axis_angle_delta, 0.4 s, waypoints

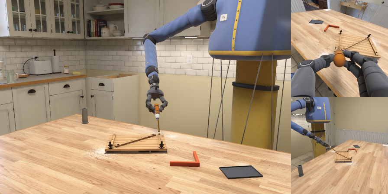R 604 -151 146, 41 72 -56, 88 -47 5, 18, tips 0 -25 175, 15 19 177, -15 13 176. Base. Camera 1497 1141 523, -52 -83 -19, -85 53 0

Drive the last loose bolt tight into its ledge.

position: 0.2 0.4 -0.2; rotation: -0.02 -0.67 0.74 1.0; gripper: 0.3; thumb: 0.0 1.9 -0.7; index: 0.0 -2.4 -1.1; middle: 0.0 -0.7 -0.3
base: 0.0 0.0 0.0
